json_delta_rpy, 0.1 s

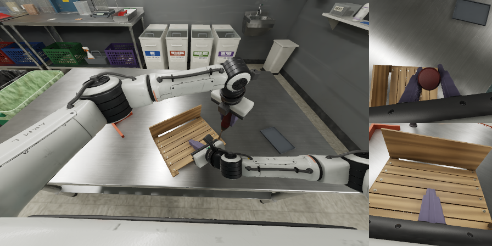R 456 -24 35, 66 43 -62, 55 -84 0, 0. L 494 -173 167, 25 -24 -94, -72 -69 -1, 37. Base. Head 2 51. Camera 145 3 568, 63 2 -77, 3 -100 0

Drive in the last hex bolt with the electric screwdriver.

{"left": {"position": {"x": 0.8, "y": -0.6, "z": -0.2}, "grip": 0.16}}
